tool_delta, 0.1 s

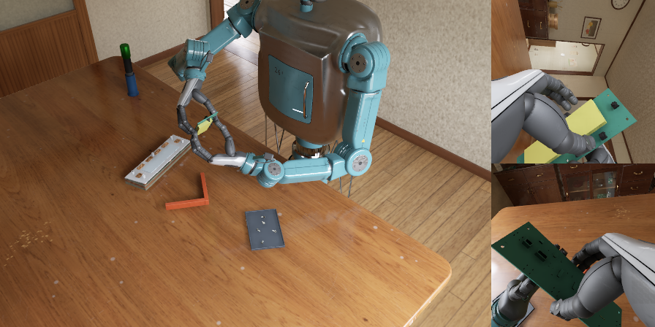R -130 799 1127, 54 68 -50, -82 26 -52, 56, tips 15 9 124, 21 81 125, 4 80 125. L -117 788 1084, -47 -71 53, 86 -24 44, 56, tips 15 -11 124, 21 -82 125, 4 -83 126. Base. Camera 1044, -1 64 77, 100 1 0

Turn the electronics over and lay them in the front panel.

R488506495504496487485t500508500i500495500m500497500 L499500481500499500501t500500501i500500500m500500499 B500500500
